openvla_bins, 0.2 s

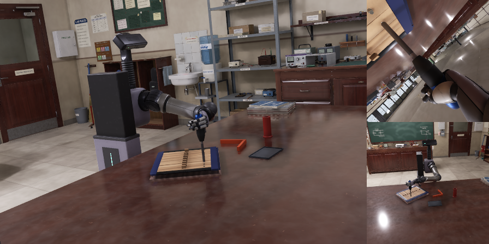R 27 22 1565, -82 31 -49, 54 12 -83, 0, tips 12 50 97, 17 40 99, 4 30 99, -9 38 95. Base. Camera 526, -11 -97 -20

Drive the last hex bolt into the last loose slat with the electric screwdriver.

128 128 128 128 128 128 0 128 128 128 128 128 128 128 128 128 128 128 128 128 128 128
